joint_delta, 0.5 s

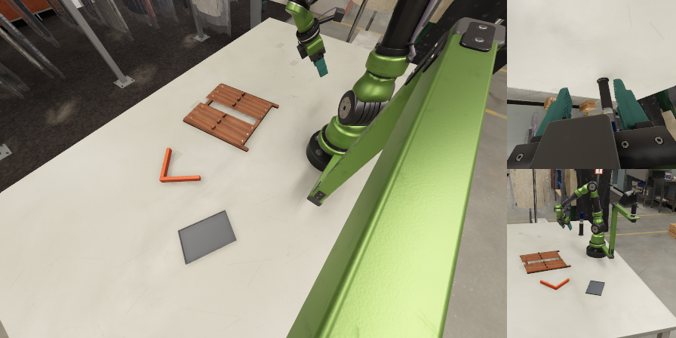R joints 54 8 32 125 -62 83 -69, 196 -210 156, -42 -39 -82, 69 -73 -1, 59. Camera 19 448 528, 28 -38 -88, -80 -59 0

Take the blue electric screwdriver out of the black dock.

R615414302438675451226500
